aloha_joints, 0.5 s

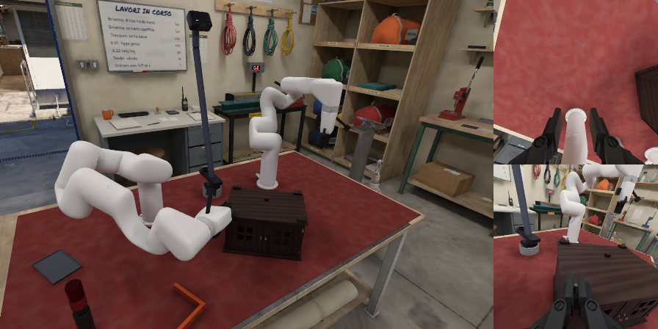R joints -68 65 76 117 14 80 -124, 416 -156 211, -57 81 -13, 79 58 20, 6. L joints 30 -55 -35 132 -29 96 35, 299 470 330, 0 0 -100, 50 -87 0, 40. Camera 1110 -556 762, -74 52 -42, 55 83 5
[0.523, -0.960, -0.615, 2.306, -0.499, 1.682, 0.603, 0.44, -1.184, 1.128, 1.333, 2.050, 0.243, 1.398, -2.160, 0.07]

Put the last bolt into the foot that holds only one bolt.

[0.523, -0.960, -0.615, 2.306, -0.499, 1.682, 0.603, 0.44, -1.177, 1.134, 1.322, 2.045, 0.237, 1.395, -2.166, 0.23]
